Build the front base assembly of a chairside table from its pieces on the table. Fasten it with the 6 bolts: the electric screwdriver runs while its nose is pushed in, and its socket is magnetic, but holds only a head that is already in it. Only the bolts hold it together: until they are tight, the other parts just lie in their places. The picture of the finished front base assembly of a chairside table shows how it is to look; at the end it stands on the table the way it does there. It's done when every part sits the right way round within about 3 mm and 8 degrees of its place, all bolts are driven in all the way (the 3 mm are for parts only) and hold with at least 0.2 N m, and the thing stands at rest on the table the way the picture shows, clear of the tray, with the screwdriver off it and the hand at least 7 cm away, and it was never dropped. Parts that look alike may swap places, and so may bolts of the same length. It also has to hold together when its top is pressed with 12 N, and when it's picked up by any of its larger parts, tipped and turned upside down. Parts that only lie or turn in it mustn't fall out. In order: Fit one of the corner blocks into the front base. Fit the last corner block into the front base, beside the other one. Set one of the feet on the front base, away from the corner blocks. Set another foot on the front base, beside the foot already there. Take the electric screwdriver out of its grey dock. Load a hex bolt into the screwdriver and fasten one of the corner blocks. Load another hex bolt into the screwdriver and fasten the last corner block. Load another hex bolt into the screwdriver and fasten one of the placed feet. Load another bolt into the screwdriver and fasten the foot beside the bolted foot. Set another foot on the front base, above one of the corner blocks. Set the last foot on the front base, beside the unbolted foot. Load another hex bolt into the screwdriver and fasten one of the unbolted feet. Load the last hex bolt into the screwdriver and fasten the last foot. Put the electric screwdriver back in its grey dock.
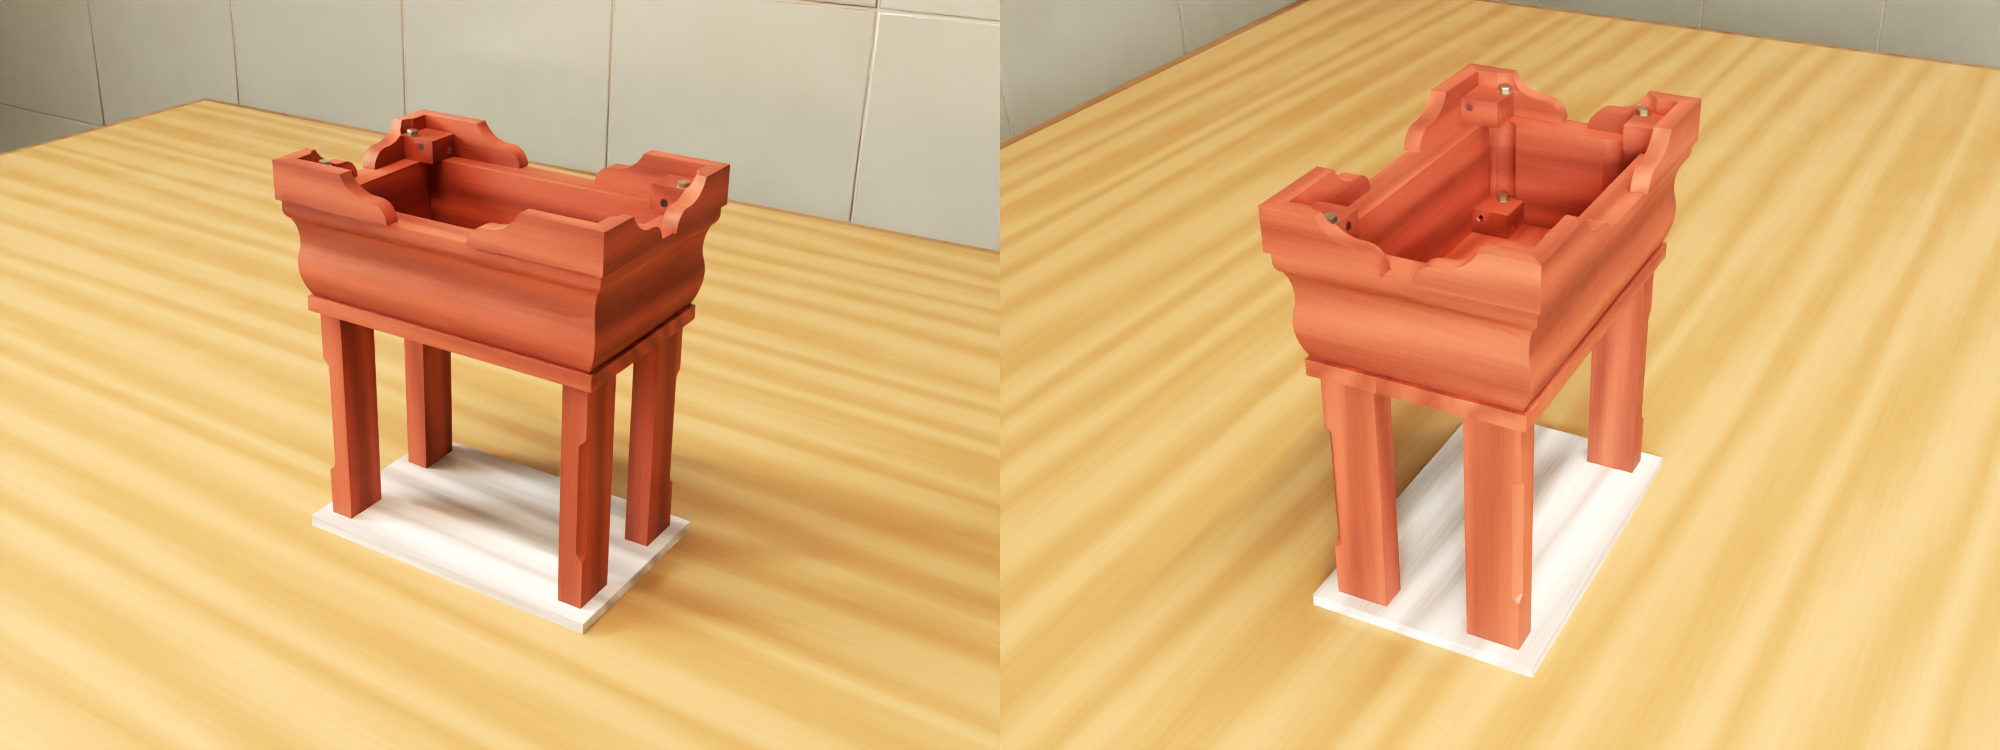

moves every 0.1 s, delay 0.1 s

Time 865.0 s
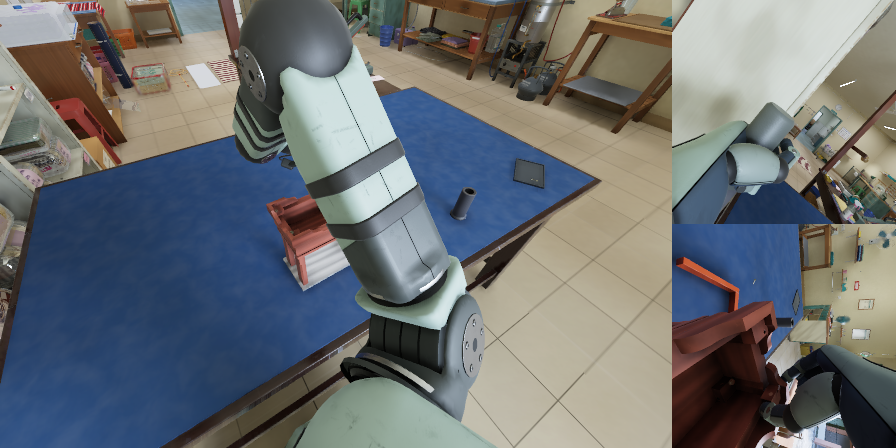C548 R510601356533584456581498558014t512521604i512556605m506538553r492536547e492519312 L346537238539495592592503462000t529445586i517467556m505468556r492470551e413547149 E443548

Rt501506499i501494498m500499502r500499502
R501500500t501505499i501495498
Rt501504499i501496499m499500503r500499502 Li501495491r499492494
Rt501505499i501494499r500499502
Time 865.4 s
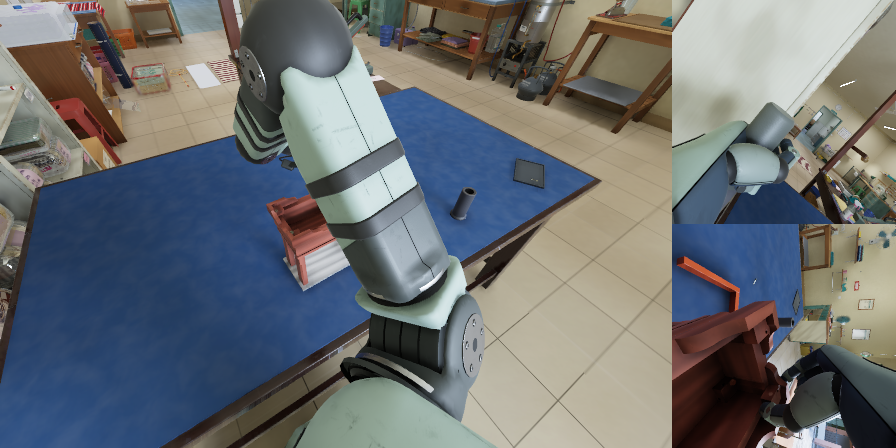C548 R511601356533584456581498558013t512521605i512557605m506537555r492535549e492519312 L346537238539495592592503462000t529445586i517467556m504468556r492470551e413547149 E443548

Rt501509498i502490498r500500501e493501496 Lt499498498
Rt501513497i502486496m500500499r500501499
Rm500500498r500501498
Rt501512497
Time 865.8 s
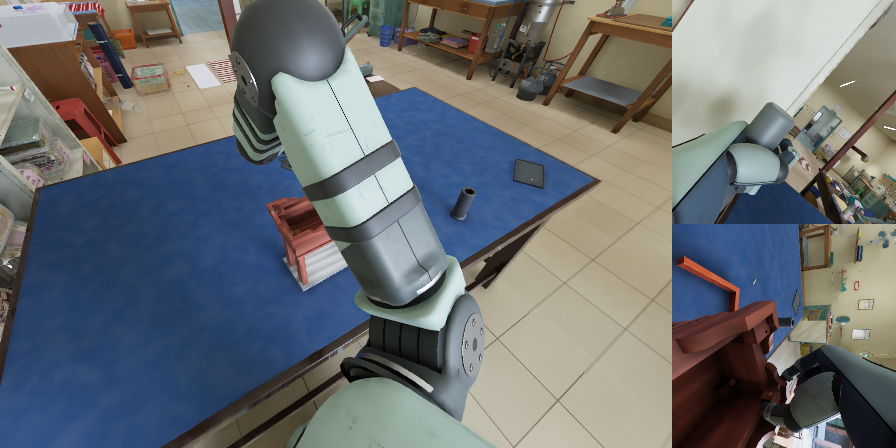C548 R510601356533584456581498558013t513522604i513556605m505537556r492535550e491519311 L346538238539495592592503462000t529445585i517467556m504468555r492470551e413547149 E443548

Rt501511497i501488497m500500498r500501498
Ri501489497
Rt501510498m500501498 Lt499499499i501494492
Ri502490498r500500499
Rt501509498
hold
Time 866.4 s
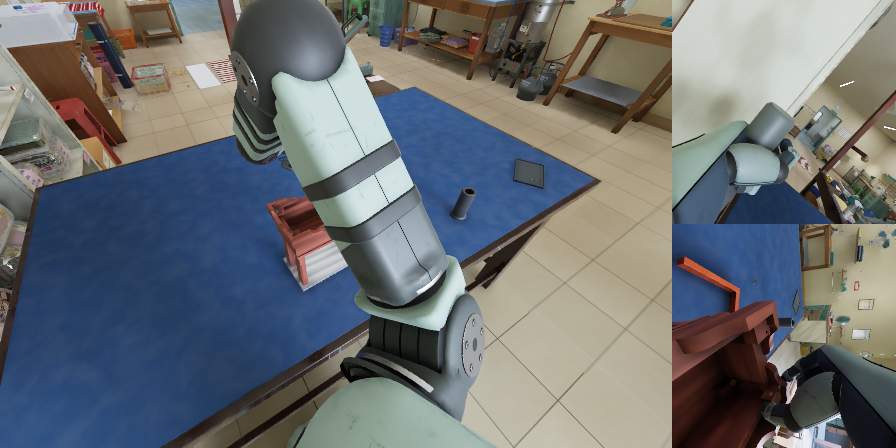C548 R510601356533584456581498558013t512522604i513557606m505538553r492536547e491519311 L346538238539495592592503462000t529445585i517467556m504468555r492470551e413547149 E443548

Rt501507499i501491498
Rt501506499i501493498m500500501r500500501
Rt501504499i500494499m500499502r500499502
Ri500495499m500499503r500499503 Lt500498500
Rm500499503r500499503
Rm500500503
hold
